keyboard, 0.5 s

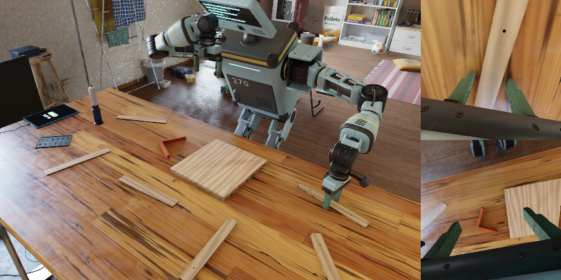R -9 486 1352, 0 100 0, 80 0 -60, 110. L 449 805 873, 0 100 0, -76 0 -65, 56. Base. Camera 818, 0 53 85, 100 -1 0

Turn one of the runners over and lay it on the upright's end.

L> x55
